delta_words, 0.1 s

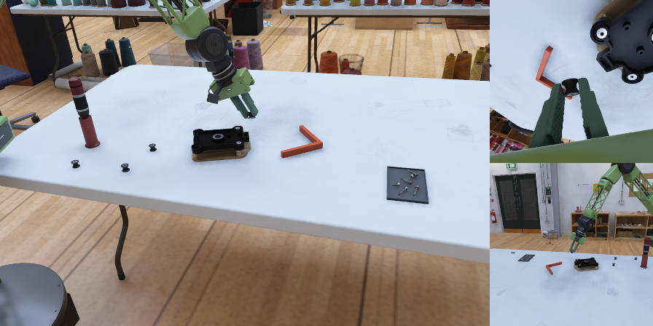R -14 536 1132, 44 90 4, -82 39 42, 21. Base. Camera 653, -3 52 85, 100 7 0

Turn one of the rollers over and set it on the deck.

R left 38 down 2 away 16 tipaway 8 cw 3 tipright 3 close 10 B500500500
